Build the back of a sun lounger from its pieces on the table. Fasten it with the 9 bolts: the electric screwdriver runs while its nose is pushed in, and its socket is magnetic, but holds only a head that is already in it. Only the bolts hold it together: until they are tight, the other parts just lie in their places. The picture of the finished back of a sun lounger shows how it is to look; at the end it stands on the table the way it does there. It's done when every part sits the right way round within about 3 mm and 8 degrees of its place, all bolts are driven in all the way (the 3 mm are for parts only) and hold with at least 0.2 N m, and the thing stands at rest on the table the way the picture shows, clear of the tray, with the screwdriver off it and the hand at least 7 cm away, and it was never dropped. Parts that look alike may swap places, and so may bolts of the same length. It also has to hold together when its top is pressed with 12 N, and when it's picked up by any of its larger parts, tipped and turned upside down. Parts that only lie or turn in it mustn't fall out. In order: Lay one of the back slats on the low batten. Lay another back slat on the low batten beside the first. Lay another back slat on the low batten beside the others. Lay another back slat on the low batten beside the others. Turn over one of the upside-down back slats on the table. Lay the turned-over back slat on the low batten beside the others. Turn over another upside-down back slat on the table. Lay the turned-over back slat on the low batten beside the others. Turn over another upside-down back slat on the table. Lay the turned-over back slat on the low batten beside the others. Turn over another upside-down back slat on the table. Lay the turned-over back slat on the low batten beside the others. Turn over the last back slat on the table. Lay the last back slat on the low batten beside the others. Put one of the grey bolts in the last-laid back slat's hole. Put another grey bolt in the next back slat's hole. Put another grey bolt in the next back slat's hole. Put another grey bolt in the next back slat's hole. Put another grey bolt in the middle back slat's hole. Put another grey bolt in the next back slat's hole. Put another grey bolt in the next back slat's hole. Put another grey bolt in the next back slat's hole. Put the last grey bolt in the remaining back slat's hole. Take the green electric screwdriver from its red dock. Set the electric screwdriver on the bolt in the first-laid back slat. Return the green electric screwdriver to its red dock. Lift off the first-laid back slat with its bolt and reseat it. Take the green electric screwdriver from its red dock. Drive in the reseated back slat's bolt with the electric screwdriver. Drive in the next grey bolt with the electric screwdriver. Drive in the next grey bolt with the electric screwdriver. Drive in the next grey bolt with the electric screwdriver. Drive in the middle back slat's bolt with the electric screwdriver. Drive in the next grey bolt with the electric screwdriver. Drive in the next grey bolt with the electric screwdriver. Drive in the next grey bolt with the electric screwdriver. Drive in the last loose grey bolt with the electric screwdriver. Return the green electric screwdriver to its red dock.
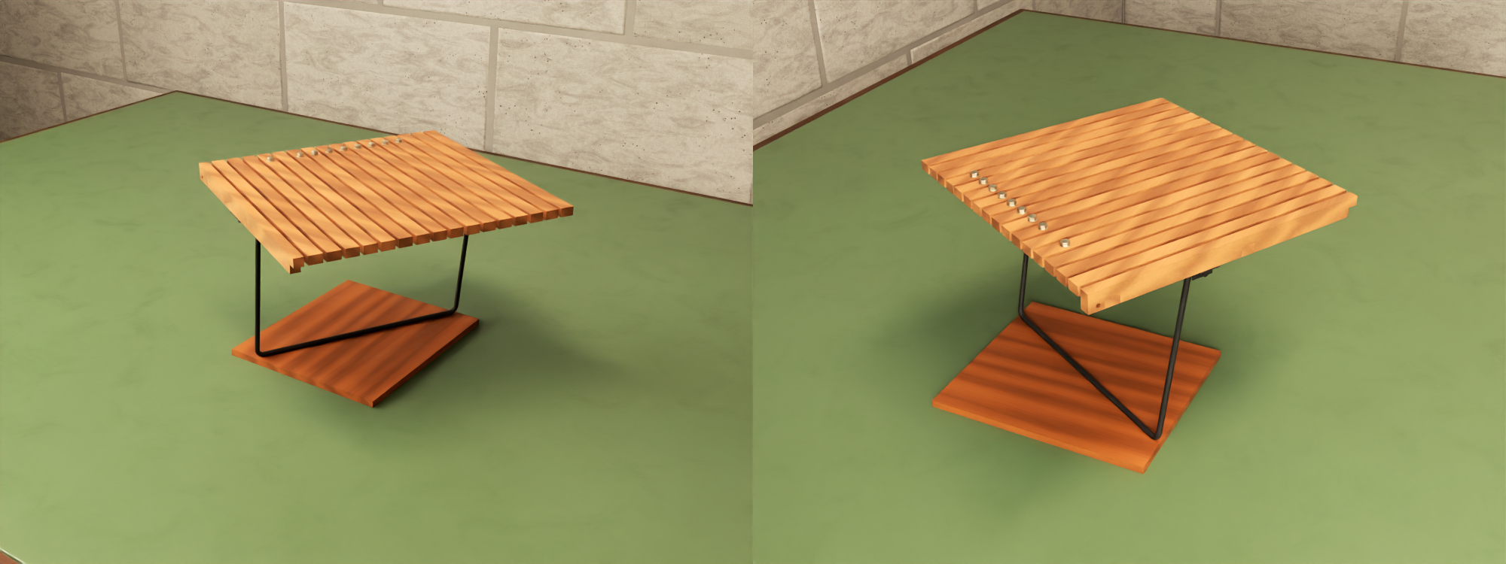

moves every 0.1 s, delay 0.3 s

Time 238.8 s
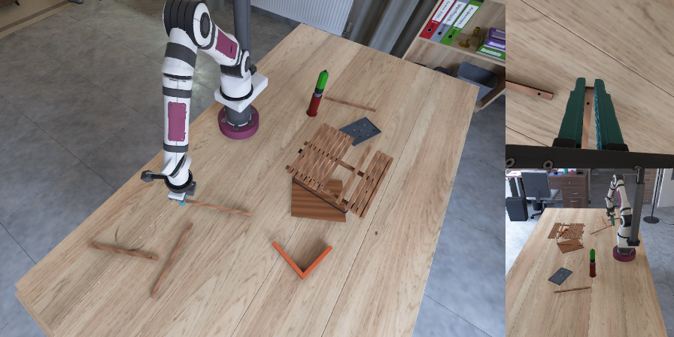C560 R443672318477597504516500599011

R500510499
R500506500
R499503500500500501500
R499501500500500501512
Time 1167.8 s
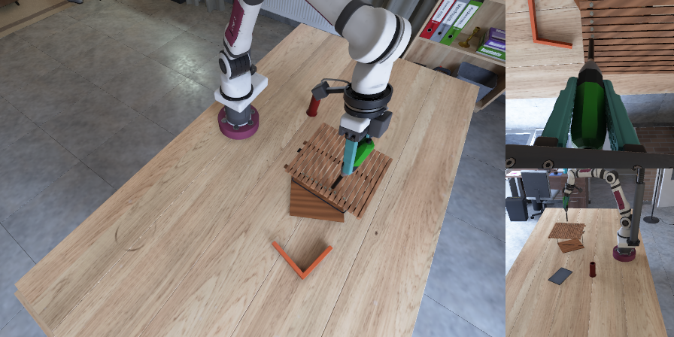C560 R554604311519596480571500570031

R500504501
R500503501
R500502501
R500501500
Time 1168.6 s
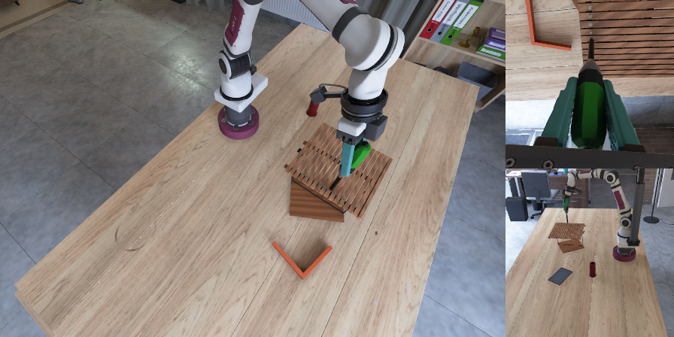C560 R554607312519596480571500570031

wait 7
R499501501
R499503502
R500502501
hold
hold
hold
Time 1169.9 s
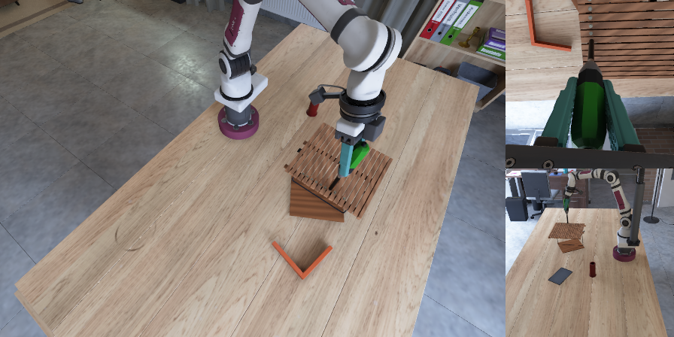C560 R554608312519596480571501570031

hold
hold
hold
hold
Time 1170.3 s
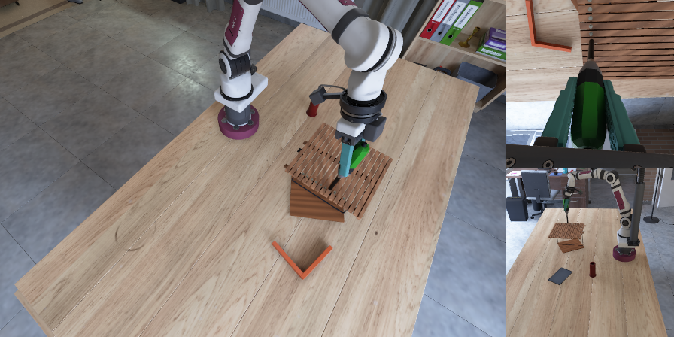C560 R554608312519596480571501570031

hold
hold
hold
hold
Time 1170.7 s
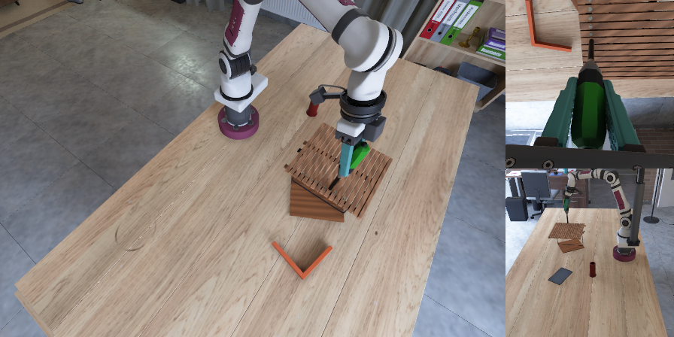C560 R554608312519596480571501570031

R501501499
R501502500
R500502500
hold
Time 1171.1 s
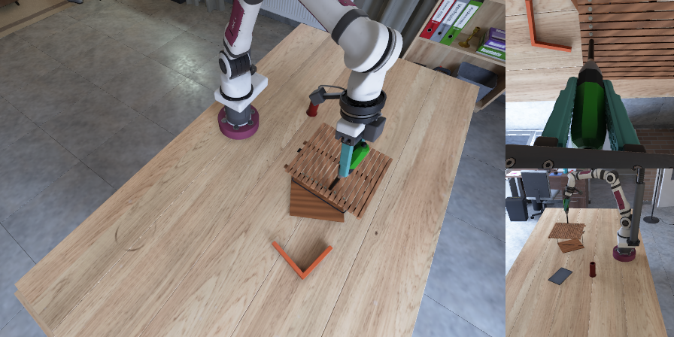C560 R554608312519596480571501570031

hold
hold
R499501501
R499500501
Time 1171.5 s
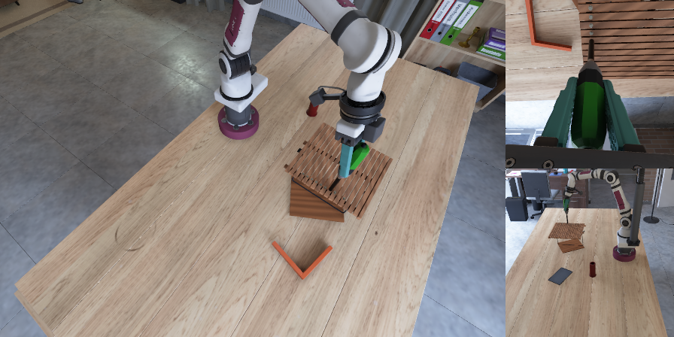C560 R554608312519596479571501570031

R500499501
hold
hold
R500499500
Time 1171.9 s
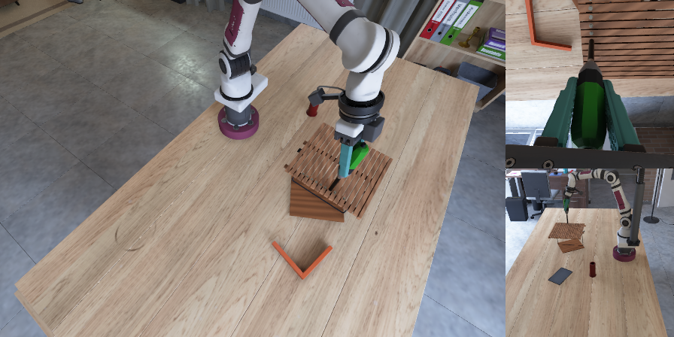C560 R554608312520596479571501570031

hold
hold
hold
hold
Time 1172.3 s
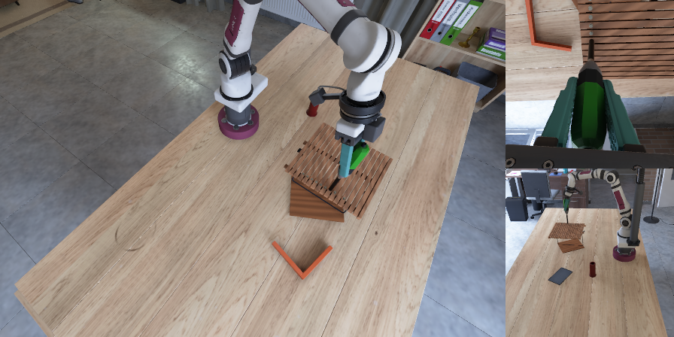C560 R554608312519596479571501570031

hold
hold
hold
hold
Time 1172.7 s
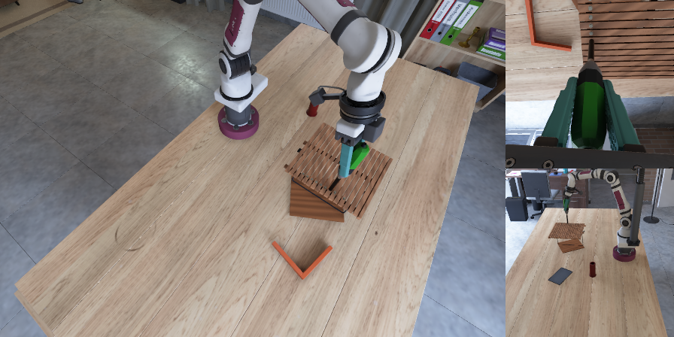C560 R554608312519596479571501570031

hold
hold
hold
hold
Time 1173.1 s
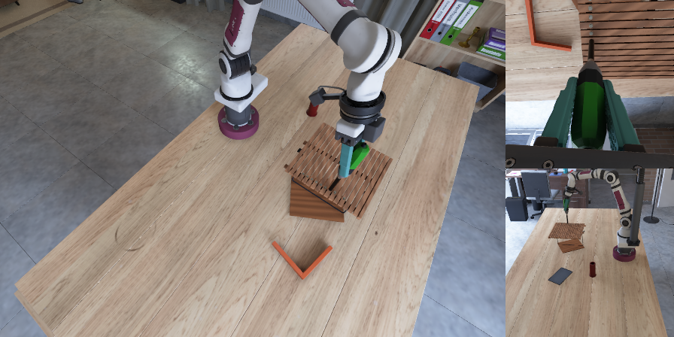C560 R554608312519596479571501570031

hold
hold
hold
hold
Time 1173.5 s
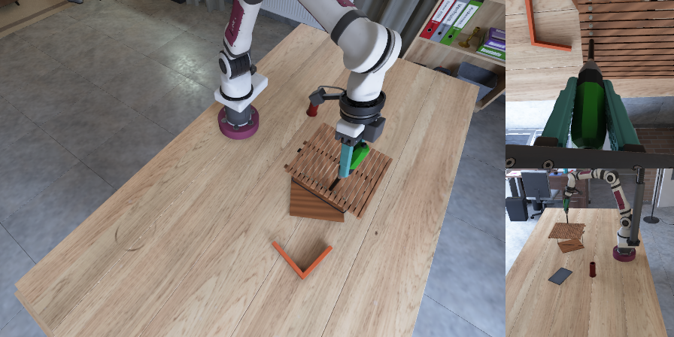C560 R554608312519596479571501570031

hold
hold
hold
hold
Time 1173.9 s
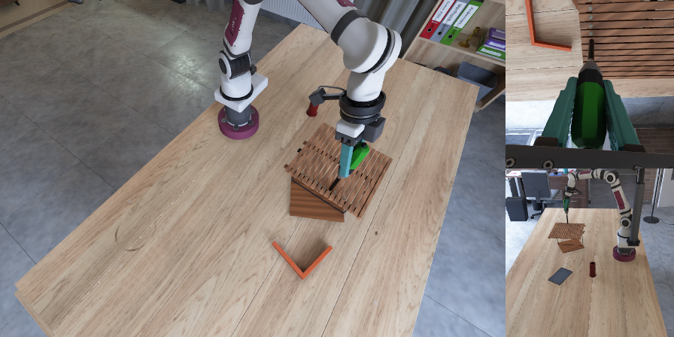C560 R554608312519596479571501570031

hold
hold
hold
hold
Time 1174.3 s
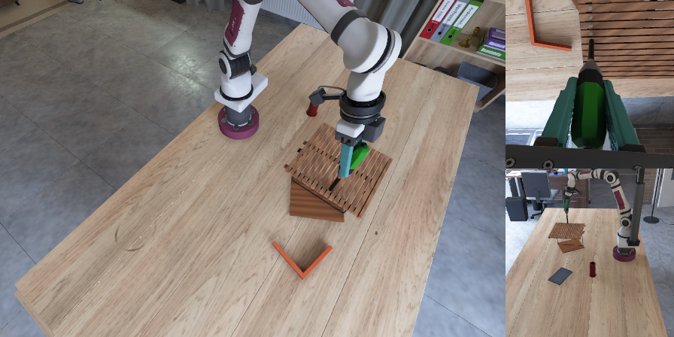C560 R554608312519596479571501570031

hold
hold
hold
hold
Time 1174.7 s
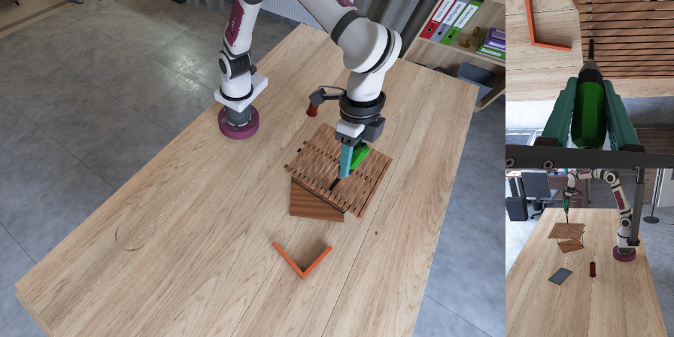C560 R554608312519596479571501570031

hold
hold
hold
hold
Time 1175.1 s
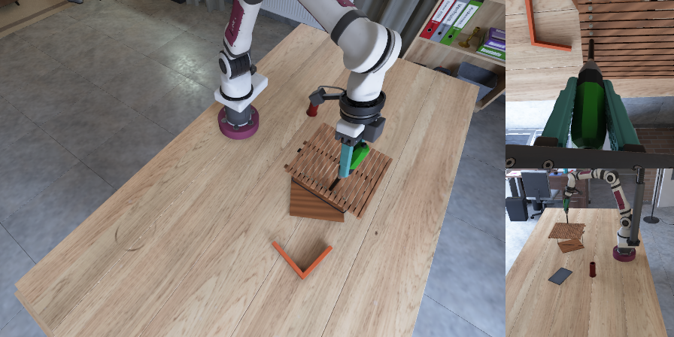C560 R554608312519596479571501570031

hold
hold
hold
hold
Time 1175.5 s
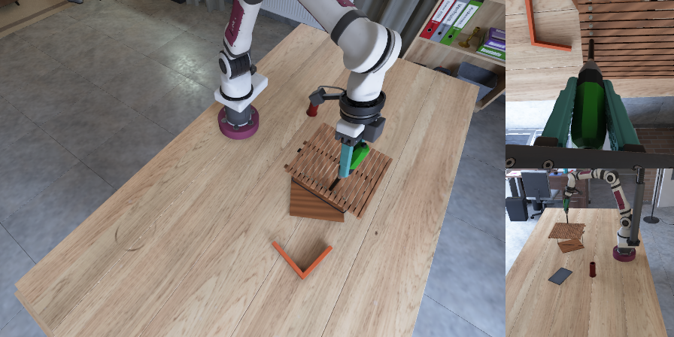C560 R554608312519596479571501570031

hold
hold
hold
hold
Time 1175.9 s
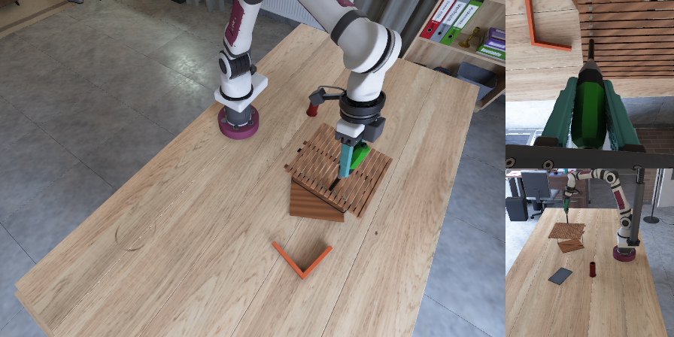C560 R554608312519596479571501570031

hold
hold
hold
hold
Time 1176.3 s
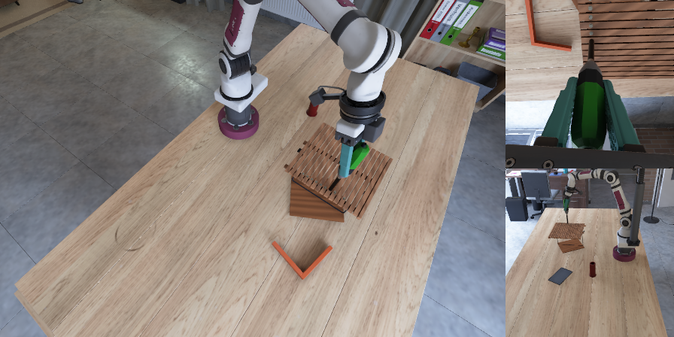C560 R554608312519596479571501570031

hold
hold
hold
hold
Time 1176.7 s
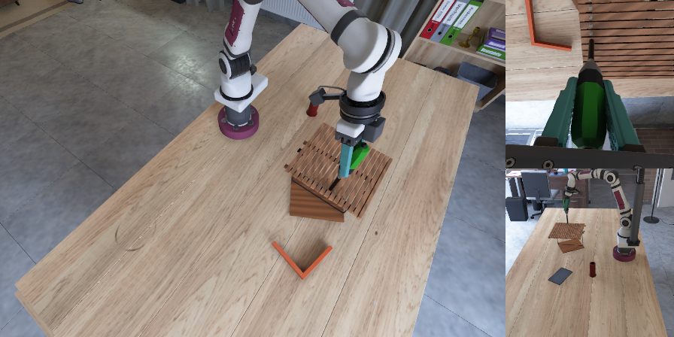C560 R554608312519596479571501570031

hold
hold
hold
hold
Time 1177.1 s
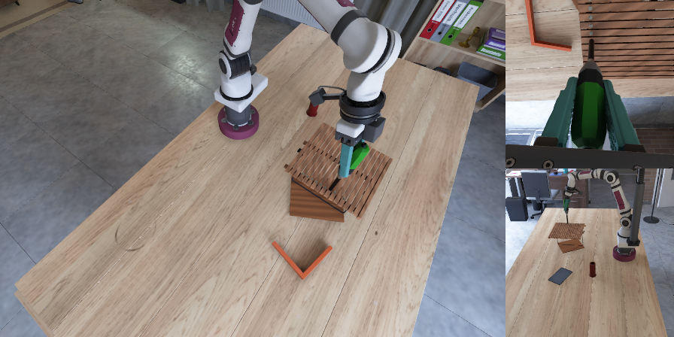C560 R554608312519596479571501570031

hold
hold
hold
hold
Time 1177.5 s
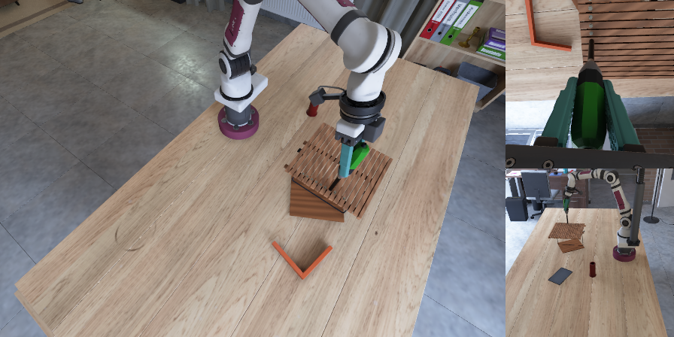C560 R554608312519596479571501570031

hold
hold
hold
hold
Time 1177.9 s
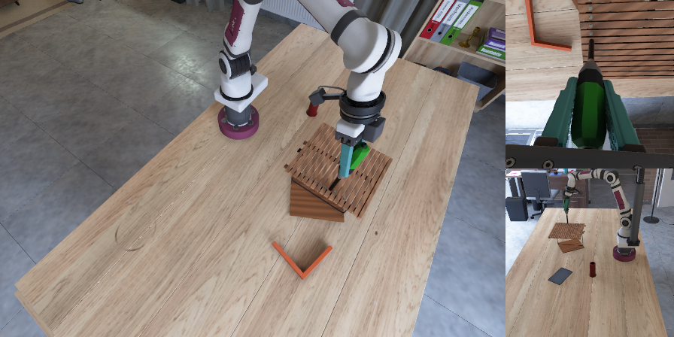C560 R554608312519596479571501570031

hold
hold
hold
hold
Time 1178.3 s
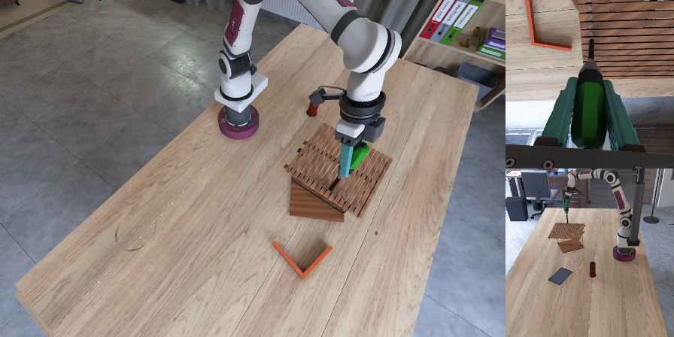C560 R554608312519596479571501570031

hold
hold
hold
hold
